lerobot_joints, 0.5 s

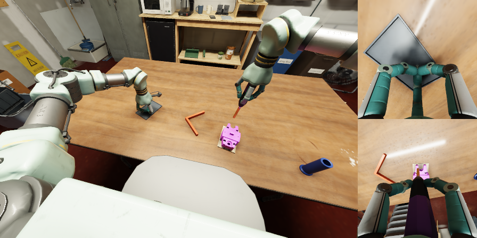R joints 109 31 -102 88 -109 108 -26, 543 -170 223, 0 0 -100, -70 -72 0, 26, tips 0 -19 145, 20 11 145, -17 10 145. L joints 87 44 -106 79 -114 85 -111, 560 321 9, 0 0 -100, -53 -85 -1, 0, tips 0 8 131, 7 -4 131, -7 -4 131. Torso joints 296. Base. Camera 102 17 565, 61 14 -78, 22 -98 0
{"right_j1.pos": 108.7, "right_j2.pos": 31.3, "right_j3.pos": -101.8, "right_j4.pos": 87.8, "right_j5.pos": -108.6, "right_j6.pos": 107.7, "right_j7.pos": -25.7, "right_grip.pos": 18, "right_thumb_x.pos": 0.0, "right_thumb_y.pos": -19.2, "right_thumb_z.pos": 145.4, "right_index_x.pos": 20.3, "right_index_y.pos": 11.4, "right_index_z.pos": 145.0, "right_middle_x.pos": -17.5, "right_middle_y.pos": 9.7, "right_middle_z.pos": 145.2, "left_j1.pos": 86.6, "left_j2.pos": 43.9, "left_j3.pos": -105.9, "left_j4.pos": 79.4, "left_j5.pos": -114.0, "left_j6.pos": 84.8, "left_j7.pos": -110.7, "left_grip.pos": 0, "left_thumb_x.pos": 0.0, "left_thumb_y.pos": 8.5, "left_thumb_z.pos": 131.4, "left_index_x.pos": 7.0, "left_index_y.pos": -4.1, "left_index_z.pos": 131.5, "left_middle_x.pos": -7.1, "left_middle_y.pos": -3.6, "left_middle_z.pos": 131.5, "t1.pos": 295.8, "forward.pos": 0.0, "left.pos": 0.0, "turn_left.pos": 0.0}

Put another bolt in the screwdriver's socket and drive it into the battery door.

{"right_j1.pos": 108.9, "right_j2.pos": 31.3, "right_j3.pos": -101.8, "right_j4.pos": 87.7, "right_j5.pos": -108.6, "right_j6.pos": 107.8, "right_j7.pos": -25.7, "right_grip.pos": 8, "right_thumb_x.pos": 2.0, "right_thumb_y.pos": 4.7, "right_thumb_z.pos": 132.4, "right_index_x.pos": -13.6, "right_index_y.pos": -10.7, "right_index_z.pos": 117.0, "right_middle_x.pos": 9.4, "right_middle_y.pos": -1.4, "right_middle_z.pos": 128.7, "left_j1.pos": 89.0, "left_j2.pos": 44.5, "left_j3.pos": -106.1, "left_j4.pos": 80.6, "left_j5.pos": -113.7, "left_j6.pos": 87.0, "left_j7.pos": -111.3, "left_grip.pos": 0, "left_thumb_x.pos": 0.0, "left_thumb_y.pos": 7.0, "left_thumb_z.pos": 130.7, "left_index_x.pos": 4.0, "left_index_y.pos": -2.0, "left_index_z.pos": 129.4, "left_middle_x.pos": -4.3, "left_middle_y.pos": -2.4, "left_middle_z.pos": 129.7, "t1.pos": 295.9, "forward.pos": 0.0, "left.pos": -0.1, "turn_left.pos": 0.0}
